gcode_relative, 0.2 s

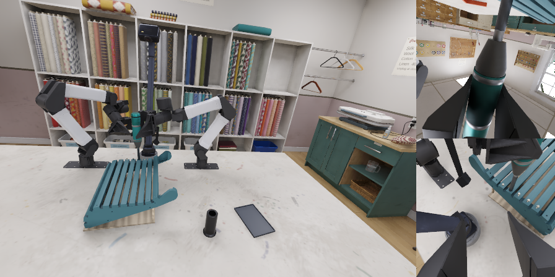R 40 -72 196, 49 62 -62, 83 -55 10, 62. L 170 -32 220, 67 -73 -12, 74 67 2, 37. Camera 990 135 556, -91 18 -37, 15 98 11

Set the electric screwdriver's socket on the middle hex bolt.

T2 G91 G1 X0.0 Y0.0 Z0.0 A0.0 B0.0 C0.0 S27.3
